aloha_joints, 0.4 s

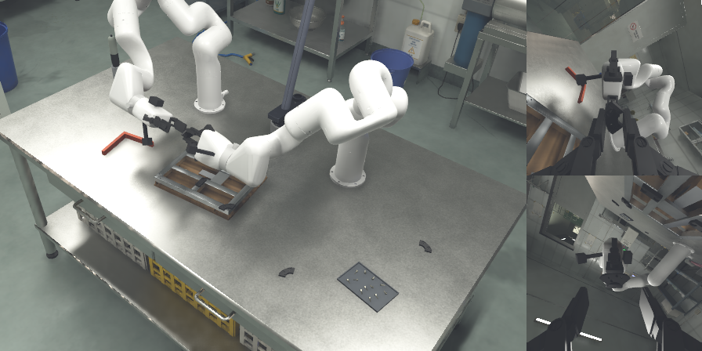R joints 100 -50 -101 142 56 50 11, 440 -123 960, 0 100 -3, -86 -1 -51, 68. L joints 138 -39 -114 133 90 52 -95, 438 -37 961, -3 -100 1, -48 2 88, 23. Camera 1370 961 1989, -60 -46 -66, -63 78 3
[2.409, -0.678, -1.984, 2.323, 1.566, 0.906, -1.663, 0.26, 1.749, -0.878, -1.770, 2.477, 0.969, 0.872, 0.186, 0.77]

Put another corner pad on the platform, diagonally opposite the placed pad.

[2.353, -0.327, -1.781, 2.402, 1.612, 0.738, -1.447, 0.17, 1.403, -0.605, -1.455, 2.506, 0.770, 0.924, 0.202, 0.77]
